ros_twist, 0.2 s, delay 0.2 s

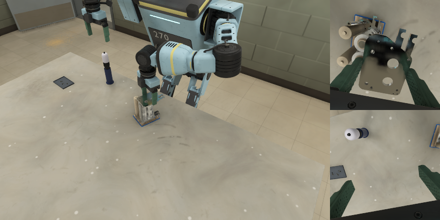R 358 -244 361, 0 0 -100, 0 100 0, 110. L 416 105 184, 0 0 -100, 34 94 0, 75. Base. Camera 1040 637 853, -60 -43 -67, -58 81 0

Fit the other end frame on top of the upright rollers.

right_twist: {linear: {x: 0.000, y: 0.000, z: 0.000}, angular: {x: 0.00, y: 0.00, z: 0.00}}
right_gripper: {position: 0.110}
left_twist: {linear: {x: 0.001, y: -0.002, z: 0.000}, angular: {x: 0.00, y: 0.00, z: 0.00}}
left_gripper: {position: 0.065}
cmd_vel: {linear: {x: 0.000, y: 0.000}, angular: {z: 0.00}}
